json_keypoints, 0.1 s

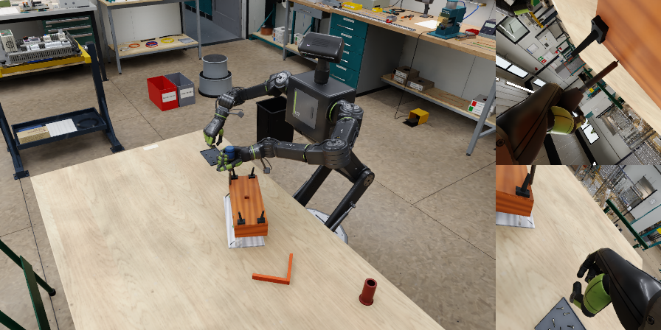R 456 -205 130, 0 -1 -100, 94 34 -1, 1, tips 18 35 106, 19 59 108, 7 43 74, -10 40 66, -21 39 60. L 597 93 229, 96 26 -11, -24 96 17, 0, tips 16 -43 124, 17 -53 123, 6 -42 79, -10 -38 76, -23 -37 74. Base. Camera 1193 1204 1103, -45 -69 -56, -84 54 2
{"right": {"points": [456.9, -203.7, 249.7, 446.3, -208.3, 129.8, 466.5, -200.9, 129.7], "thumb": [18.0, 34.9, 106.2], "index": [18.6, 59.4, 108.0], "middle": [6.6, 43.4, 74.1], "ring": [-9.9, 40.3, 66.1], "little": [-20.9, 38.8, 59.7]}, "left": {"points": [482.0, 61.5, 243.2, 594.4, 102.8, 231.1, 599.3, 83.7, 227.8], "thumb": [15.5, -43.1, 123.8], "index": [16.8, -52.8, 123.2], "middle": [5.8, -42.2, 79.3], "ring": [-9.7, -38.2, 76.1], "little": [-22.6, -36.5, 73.6]}, "base": [0.0, 0.0, 0.000]}

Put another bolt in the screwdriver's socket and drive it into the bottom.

{"right": {"points": [456.9, -203.7, 249.7, 446.1, -208.5, 129.8, 466.7, -200.9, 129.7], "thumb": [18.0, 35.0, 106.2], "middle": [6.6, 43.4, 74.2], "ring": [-10.0, 40.8, 65.3], "little": [-20.7, 38.7, 59.7]}, "left": {"points": [481.6, 61.5, 238.8, 594.1, 102.8, 227.0, 599.0, 83.7, 223.7], "thumb": [16.7, -55.9, 118.9], "index": [18.8, -40.9, 117.8], "middle": [5.9, -43.3, 73.9], "ring": [-9.7, -40.5, 65.8], "little": [-20.7, -38.8, 59.6]}, "base": [0.0, 0.1, 0.000]}
